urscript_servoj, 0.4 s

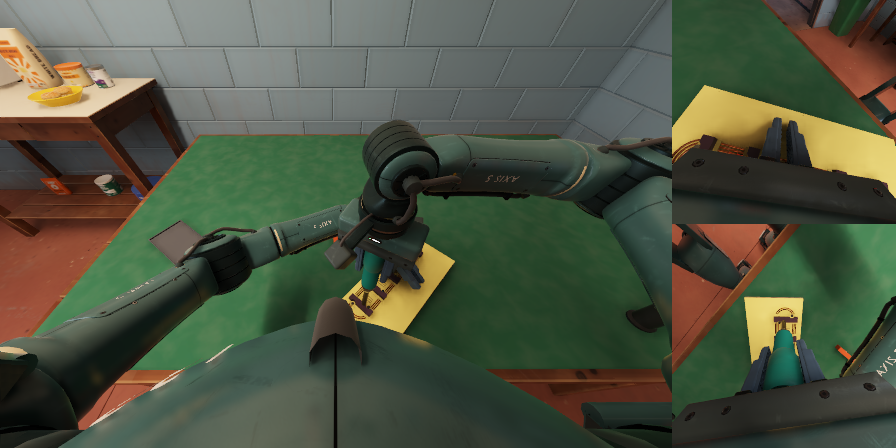R joints 86 28 -80 128 -89 99 -51, 307 -62 172, 1 0 -100, 50 86 1, 35. L joints 56 -3 -75 63 -78 71 -78, 359 -188 28, -50 -59 -63, -77 64 0, 9. Torso joints 338. Base. Head 0 48. Camera 108 0 505, 67 0 -74, 0 -100 0
servoj([1.4934, 0.4955, -1.3990, 2.2281, -1.5523, 1.7226, -0.8898]) # right
rq_move(175) # right
servoj([0.9769, -0.0545, -1.3155, 1.0925, -1.3640, 1.2452, -1.3543]) # left
rq_move(234) # left
set_torso([0.338])
set_base([0.000, 0.000, 0.0000])
set_head([-0.0013, 0.8358])

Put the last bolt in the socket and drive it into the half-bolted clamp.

servoj([1.4937, 0.5073, -1.3956, 2.2390, -1.5487, 1.7242, -0.8898]) # right
rq_move(253) # right
servoj([0.9761, -0.0565, -1.3171, 1.0884, -1.3657, 1.2445, -1.3570]) # left
rq_move(233) # left
set_head([-0.0035, 0.8352])
